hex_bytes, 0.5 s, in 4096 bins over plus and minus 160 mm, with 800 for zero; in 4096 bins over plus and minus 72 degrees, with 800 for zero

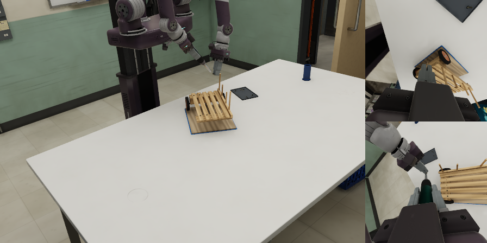R 24 504 1633, 51 76 40, 23 33 -91, 31. L 125 635 1711, -25 95 -20, 62 0 -78, 2. Base. Camera 794, -4 47 88, 100 8 0

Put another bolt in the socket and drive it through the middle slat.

800800800800800800C667B57CB7CC800800800F5A800800800
